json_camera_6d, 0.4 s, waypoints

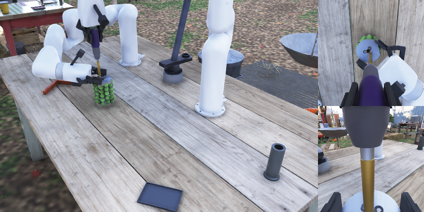R -249 -126 1234, 99 13 0, -7 51 -86, 76. L -255 -275 1150, 1 86 50, -81 30 -50, 34. Camera 644, 0 -86 -51
{"right": {"position": [-0.249, -0.126, 1.234], "rotation": [0.116, -0.852, -0.511, -0.068, 0.507, -0.859], "gripper": 0.076}, "left": {"position": [-0.255, -0.275, 1.150], "rotation": [0.584, 0.407, -0.702, -0.812, 0.299, -0.502], "gripper": 0.034}}

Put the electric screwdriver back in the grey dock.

{"right": {"position": [-0.249, -0.126, 1.234], "rotation": [0.116, -0.852, -0.511, -0.068, 0.506, -0.860], "gripper": 0.060}, "left": {"position": [-0.254, -0.282, 1.145], "rotation": [0.585, 0.410, -0.700, -0.811, 0.297, -0.503], "gripper": 0.018}}
